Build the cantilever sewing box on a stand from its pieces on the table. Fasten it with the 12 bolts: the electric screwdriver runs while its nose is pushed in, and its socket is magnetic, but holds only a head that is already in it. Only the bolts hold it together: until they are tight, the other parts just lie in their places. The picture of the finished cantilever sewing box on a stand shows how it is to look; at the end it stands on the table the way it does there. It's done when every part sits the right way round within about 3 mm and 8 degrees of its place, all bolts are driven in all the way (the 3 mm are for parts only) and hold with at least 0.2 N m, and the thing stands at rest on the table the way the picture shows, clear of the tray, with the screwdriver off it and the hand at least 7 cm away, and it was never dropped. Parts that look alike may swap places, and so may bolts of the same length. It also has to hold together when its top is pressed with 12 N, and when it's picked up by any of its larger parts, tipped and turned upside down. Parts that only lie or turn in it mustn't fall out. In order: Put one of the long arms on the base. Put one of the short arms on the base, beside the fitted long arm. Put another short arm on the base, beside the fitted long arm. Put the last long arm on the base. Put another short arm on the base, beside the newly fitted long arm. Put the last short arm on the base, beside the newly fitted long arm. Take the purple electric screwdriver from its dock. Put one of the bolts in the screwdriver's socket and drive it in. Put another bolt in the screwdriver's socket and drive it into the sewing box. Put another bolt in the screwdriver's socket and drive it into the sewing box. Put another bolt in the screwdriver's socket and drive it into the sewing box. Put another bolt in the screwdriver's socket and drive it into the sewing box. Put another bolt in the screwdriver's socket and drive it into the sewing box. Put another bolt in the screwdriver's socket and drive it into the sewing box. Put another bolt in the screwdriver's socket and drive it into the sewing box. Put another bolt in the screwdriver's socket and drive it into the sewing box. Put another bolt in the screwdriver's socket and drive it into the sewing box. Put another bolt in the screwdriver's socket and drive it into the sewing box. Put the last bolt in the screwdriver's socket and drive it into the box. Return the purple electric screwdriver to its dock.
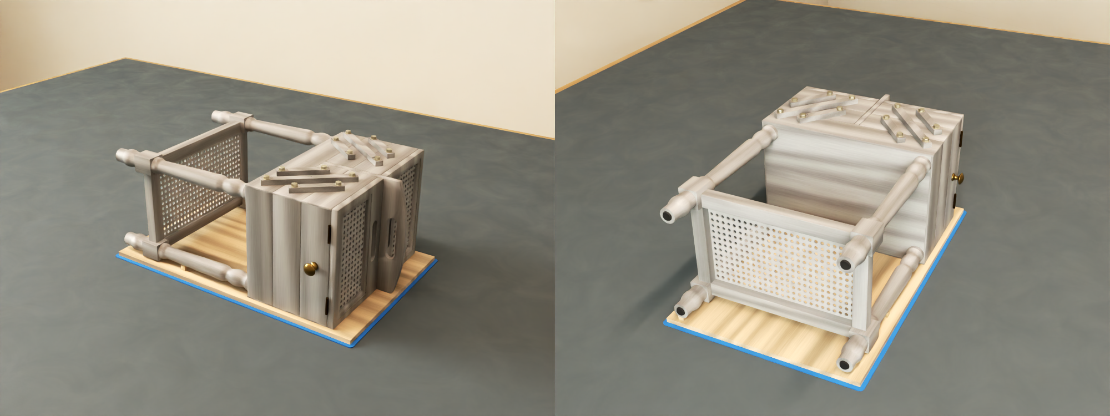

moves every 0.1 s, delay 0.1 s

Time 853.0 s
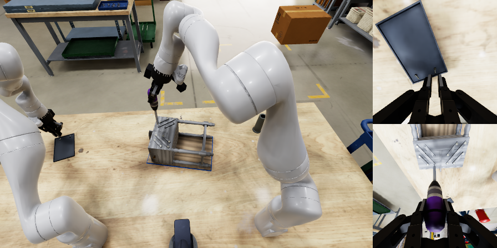C551 R467625386461592507481499402033e523545307 L334695394500600500400500502012e379565353

hold
hold
hold
hold
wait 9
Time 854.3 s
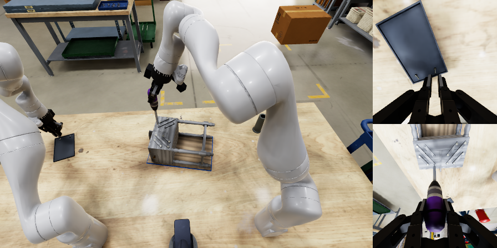C551 R467625386461592507481499402033e523545307 L334695394500600500400500502012e379565353

hold
hold
hold
hold
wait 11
